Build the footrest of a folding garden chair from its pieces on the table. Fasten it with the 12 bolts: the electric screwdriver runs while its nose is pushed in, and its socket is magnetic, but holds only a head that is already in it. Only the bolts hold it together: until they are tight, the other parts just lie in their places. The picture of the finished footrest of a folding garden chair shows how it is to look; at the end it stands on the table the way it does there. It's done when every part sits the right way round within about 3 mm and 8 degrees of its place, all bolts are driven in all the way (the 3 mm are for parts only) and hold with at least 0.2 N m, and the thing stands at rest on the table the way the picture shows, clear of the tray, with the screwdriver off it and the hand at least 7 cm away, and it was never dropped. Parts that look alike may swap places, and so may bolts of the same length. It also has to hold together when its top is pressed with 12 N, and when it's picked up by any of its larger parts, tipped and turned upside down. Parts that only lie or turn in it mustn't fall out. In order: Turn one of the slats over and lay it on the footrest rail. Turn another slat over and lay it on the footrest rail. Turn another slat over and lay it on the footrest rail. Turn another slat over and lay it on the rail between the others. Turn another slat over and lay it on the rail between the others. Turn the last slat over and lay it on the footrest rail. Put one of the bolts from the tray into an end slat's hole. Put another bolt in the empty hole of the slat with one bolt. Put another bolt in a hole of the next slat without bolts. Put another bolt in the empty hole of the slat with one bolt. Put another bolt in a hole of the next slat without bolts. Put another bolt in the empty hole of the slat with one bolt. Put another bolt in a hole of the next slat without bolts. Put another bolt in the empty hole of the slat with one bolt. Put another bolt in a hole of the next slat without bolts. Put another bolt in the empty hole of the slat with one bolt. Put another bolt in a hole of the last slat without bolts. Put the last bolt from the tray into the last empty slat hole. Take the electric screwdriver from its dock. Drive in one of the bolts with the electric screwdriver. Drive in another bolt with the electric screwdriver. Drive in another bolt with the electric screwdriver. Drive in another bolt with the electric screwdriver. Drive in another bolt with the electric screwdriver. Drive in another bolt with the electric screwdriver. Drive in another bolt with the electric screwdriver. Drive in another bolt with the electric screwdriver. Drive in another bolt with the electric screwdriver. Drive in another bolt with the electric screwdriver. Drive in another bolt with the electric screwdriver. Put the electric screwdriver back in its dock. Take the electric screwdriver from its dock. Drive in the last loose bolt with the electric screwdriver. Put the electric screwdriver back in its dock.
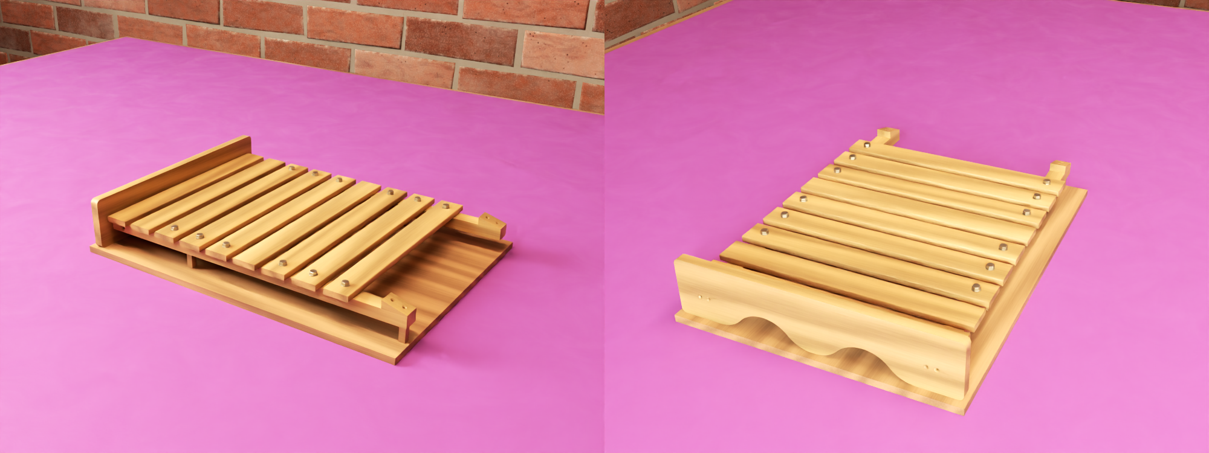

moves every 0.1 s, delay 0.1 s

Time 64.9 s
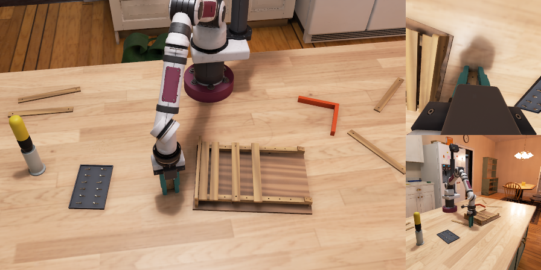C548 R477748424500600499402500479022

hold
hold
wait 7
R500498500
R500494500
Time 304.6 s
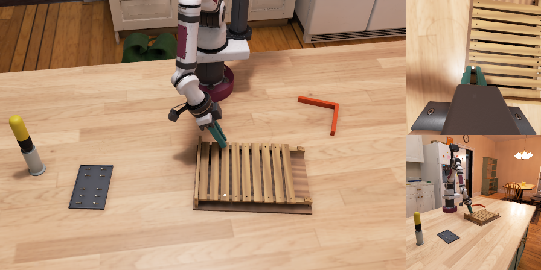C548 R515737458543590497495499400011

R498490500
R498491500
hold
hold
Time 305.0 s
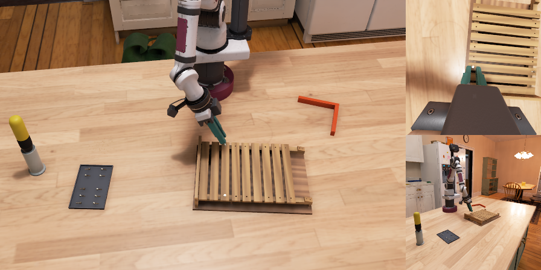C548 R515733458543590497495499400011

R500500500
hold
hold
hold
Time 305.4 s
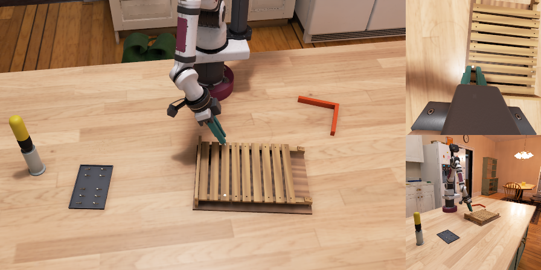C548 R515733458543590497495499400011

hold
hold
hold
hold
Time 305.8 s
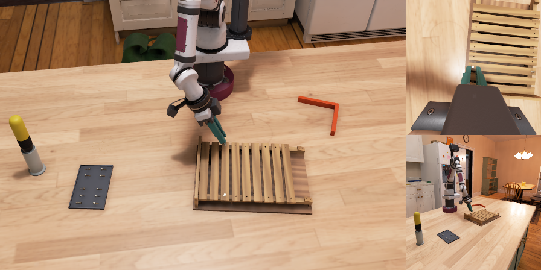C548 R515733458543590497495499400011

hold
hold
hold
hold
